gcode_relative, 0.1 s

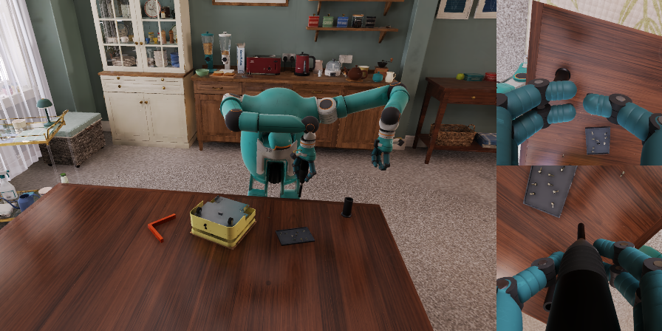R 383 119 242, -1 -2 -100, -74 -67 2, 23, tips 0 -20 145, 12 21 147, -12 19 146. L 331 441 274, 0 0 -100, 99 17 0, 5, tips 0 12 129, 12 -11 131, -12 -10 130. Base. Camera 1623 -11 922, -89 -8 -46, -9 100 1

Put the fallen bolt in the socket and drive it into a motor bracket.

T1 G91 G1 X0.0 Y0.0 Z0.0 A0.0 B0.0 C0.0 S8.0
T2 G91 G1 X0.0 Y0.0 Z0.0 A0.0 B0.0 C0.0 S5.6
M100 (base) 9.0 -16.5 0.0
